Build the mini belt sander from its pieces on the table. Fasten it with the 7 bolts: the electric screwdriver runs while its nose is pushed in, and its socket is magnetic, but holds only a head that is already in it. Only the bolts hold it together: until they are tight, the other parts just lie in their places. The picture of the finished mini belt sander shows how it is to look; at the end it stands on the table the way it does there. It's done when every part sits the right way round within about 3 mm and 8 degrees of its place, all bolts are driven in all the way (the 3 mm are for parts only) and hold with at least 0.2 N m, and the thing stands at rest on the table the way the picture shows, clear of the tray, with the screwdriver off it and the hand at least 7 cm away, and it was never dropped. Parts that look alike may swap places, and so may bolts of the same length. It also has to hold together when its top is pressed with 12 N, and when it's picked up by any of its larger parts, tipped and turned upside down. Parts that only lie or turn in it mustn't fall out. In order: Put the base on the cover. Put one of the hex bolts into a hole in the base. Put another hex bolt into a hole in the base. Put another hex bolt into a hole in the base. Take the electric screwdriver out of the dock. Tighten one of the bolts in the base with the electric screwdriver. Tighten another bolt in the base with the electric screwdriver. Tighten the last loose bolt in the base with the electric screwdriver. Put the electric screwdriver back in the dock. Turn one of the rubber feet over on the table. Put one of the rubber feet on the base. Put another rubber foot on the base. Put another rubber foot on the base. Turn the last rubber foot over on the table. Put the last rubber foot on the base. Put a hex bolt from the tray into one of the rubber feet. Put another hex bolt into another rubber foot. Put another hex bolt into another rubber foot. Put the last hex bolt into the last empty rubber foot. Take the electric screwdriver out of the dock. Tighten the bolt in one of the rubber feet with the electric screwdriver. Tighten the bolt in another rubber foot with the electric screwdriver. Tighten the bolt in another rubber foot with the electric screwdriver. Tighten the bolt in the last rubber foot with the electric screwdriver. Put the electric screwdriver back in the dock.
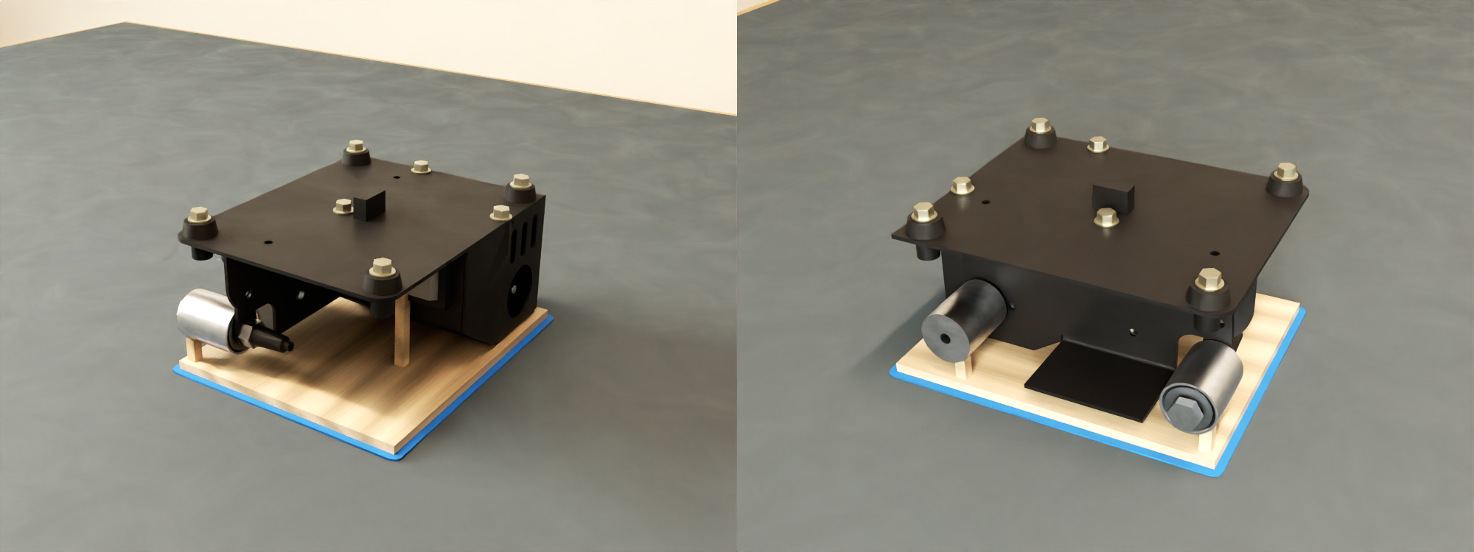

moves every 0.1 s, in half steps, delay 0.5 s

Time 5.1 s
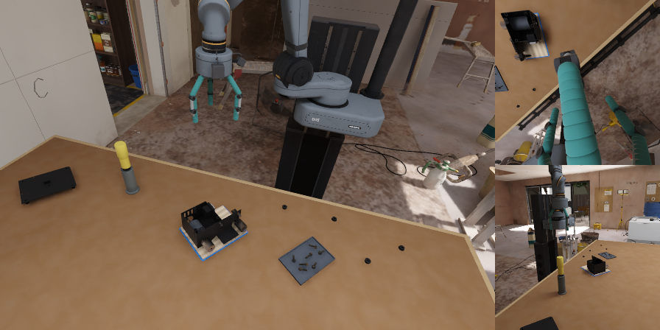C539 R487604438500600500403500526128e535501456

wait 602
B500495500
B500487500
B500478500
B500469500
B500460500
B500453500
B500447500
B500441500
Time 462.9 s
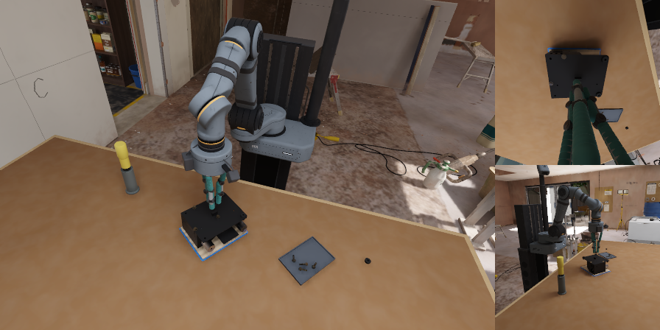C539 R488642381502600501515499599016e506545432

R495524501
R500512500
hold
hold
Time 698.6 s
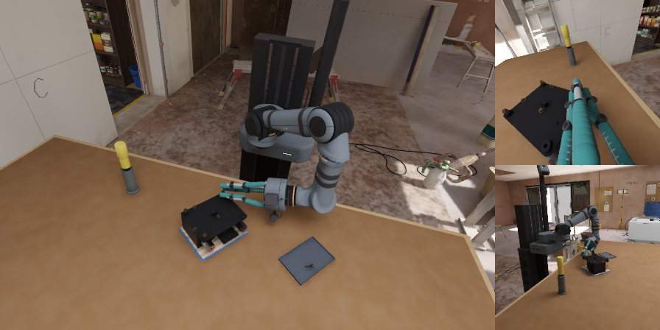C539 R499650402405519524512450586020e562577395

R525494482530490480500
R525496482528490479500
R525496482528488479500
R525496482528486479500
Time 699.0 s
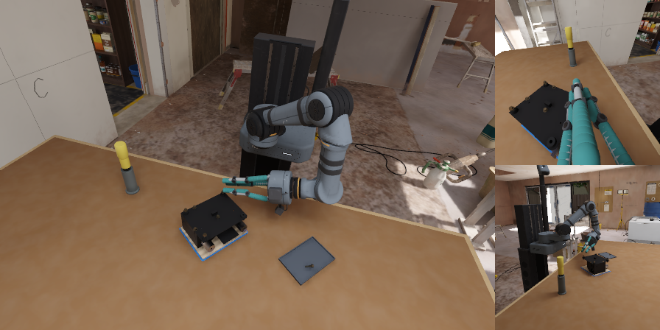C539 R501644401406524524505441580020e561570398

R524496484528486479500
R524498484527486481500
R526500483526486480500
R526500483526484480500
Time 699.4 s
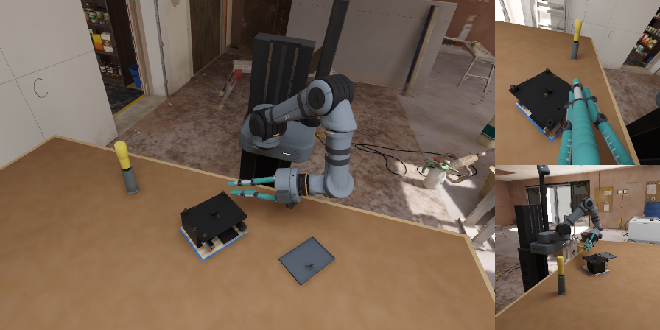C539 R507642397409534523489425566020e560564402

R525500482526484480500
R525500482526482480500
R525500482526482480500
R524502484526482480500
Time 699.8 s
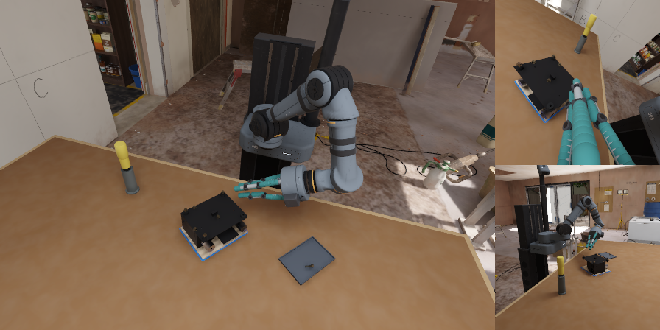C539 R513641392413544522468416544020e559560405

R523502481524480479500
R523502481524478479500
R524500484524478479500
R524502484523480481500
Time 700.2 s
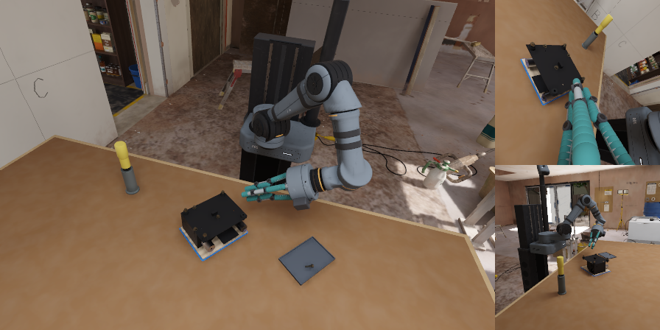C539 R518641389417552520453416526020e559558406

R525502482521478480500
R525502482521476480500
R525502485520476482500
R525504482520476482500
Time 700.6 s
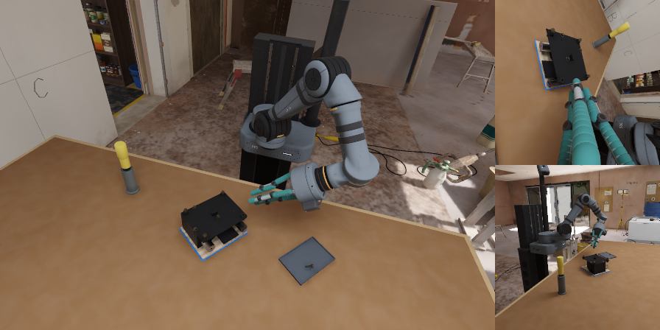C539 R523642385424562519437423499020e557556408

R525504482518476481500
R522502483518474481500
R524502484518474481500
R525504485518474481500
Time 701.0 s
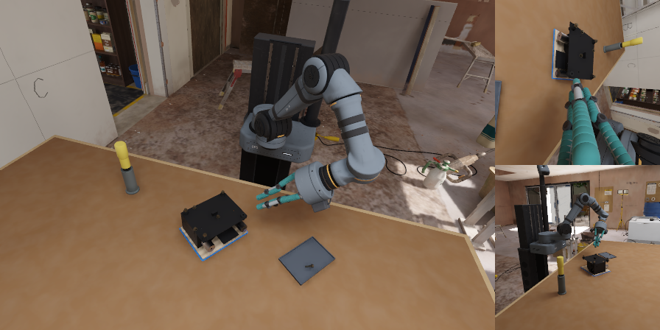C539 R528642381430569518429433479020e557555409

R526504483517472482500
R526504483516472481500
R526504483516472481500
R524506484516470481500
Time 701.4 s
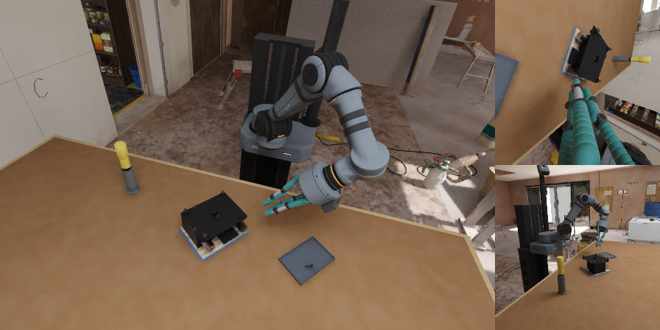C539 R533643378437576516426448456020e556554409

R524506484513470482500
R524504484513470482500
R524504484513470482500
R524506484510470483500
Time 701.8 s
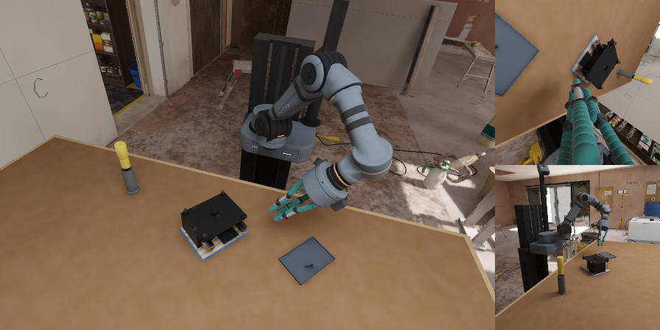C539 R539643373446583514433467434020e555554409

R524506484510470483500
R525506482510468483500
R525508482510468483500
R525508482507468483500
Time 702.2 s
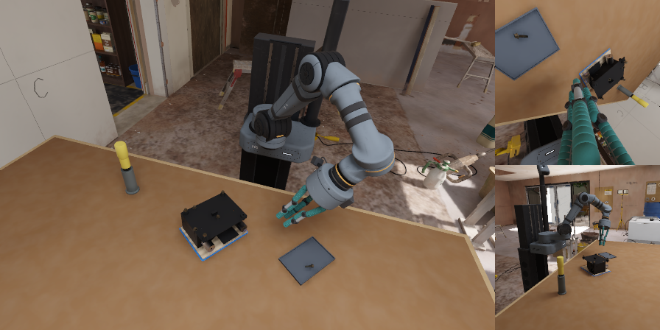C539 R544644370454588512444481419020e554554409

R525508482506468482500
R525508482506468482500
R523510481507468483500
R523512481505466484500
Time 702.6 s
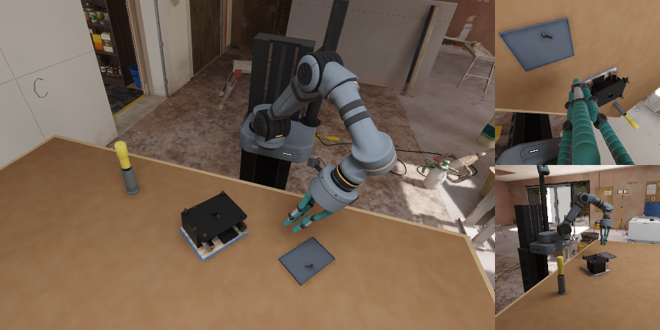C539 R549646367463592509463495407020e553554408

R523514481503466483500
R524512484503466483500
R524514484502466485500
R525518482502466485500
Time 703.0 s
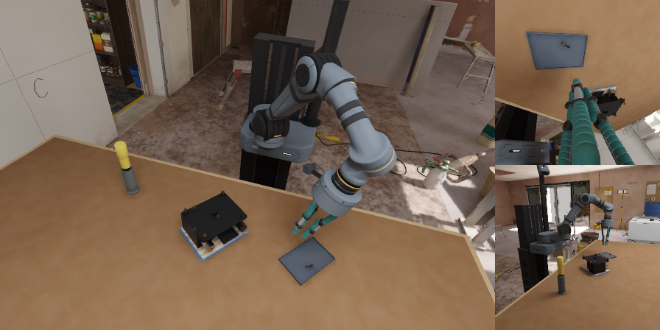C539 R554647363472596507486503401020e552555407

R524522484502466485500
R524524484499466486500
R522530483497468485500
R521540487498470487500
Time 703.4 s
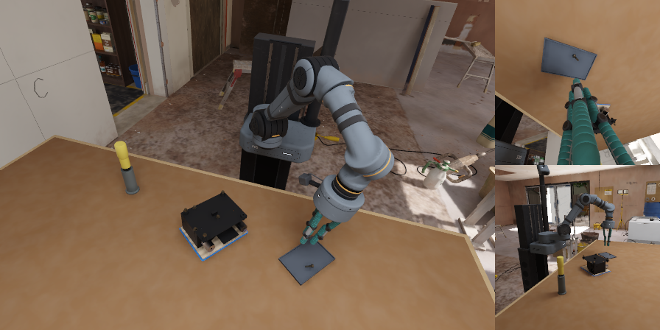C539 R560650358484599504516507401020e550557405

R516550489497476489500
R511552493498486492500
R505544496498494496500
R501532498
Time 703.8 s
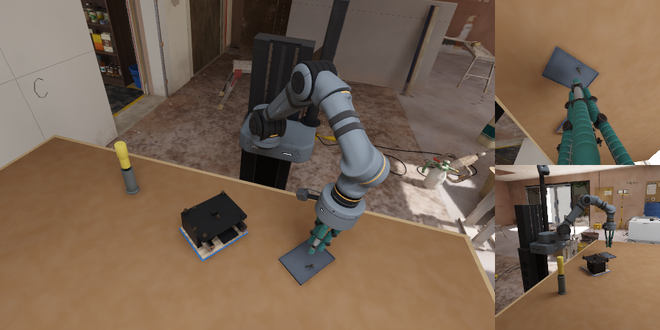C539 R564655355492600502538505408020e549558403

R500520500
R500510500501500498500
hold
R498500499500500500500
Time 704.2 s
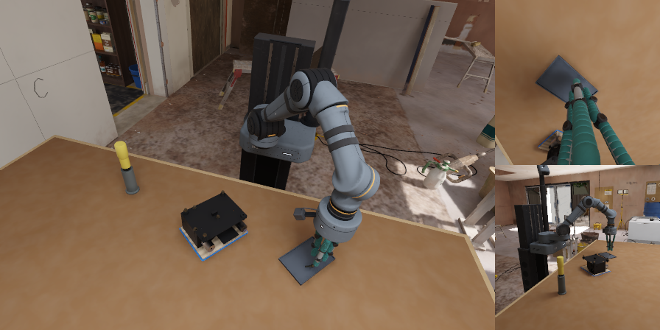C539 R568666352500600500554500416020e549563399

hold
hold
hold
hold
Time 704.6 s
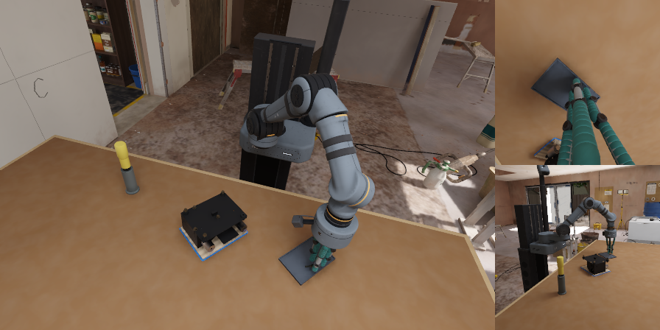C539 R568670352500600500555500416020e549564398

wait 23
R499504502
R499508502
R499512502
R502512501
R502510501
hold
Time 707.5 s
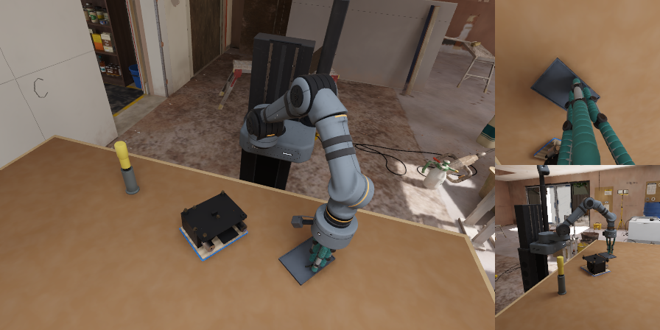C539 R568670352500600500555500416020e549564398

hold
R500500500500500500490
hold
hold
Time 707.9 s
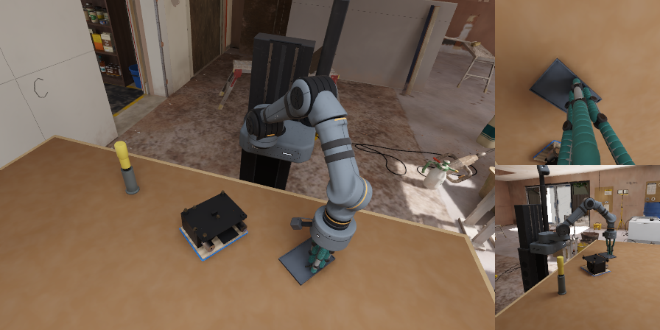C539 R568672353500600500555500416020e549565397

hold
hold
hold
hold
hold
